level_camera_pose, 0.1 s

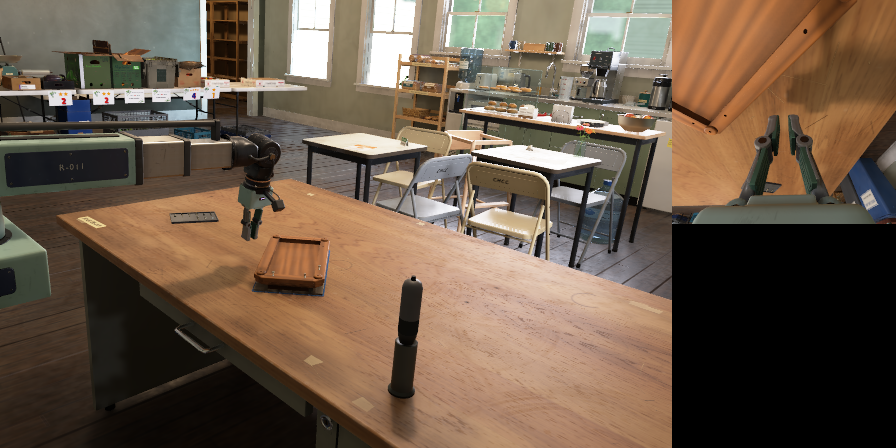R -196 485 1382, -13 99 11, -69 -1 -73, 11. Base. Camera 578, 2 31 95, 100 -6 0
R451621596487599511431499427011 B500500500

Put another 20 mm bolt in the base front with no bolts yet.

R442624611496600504426499432011
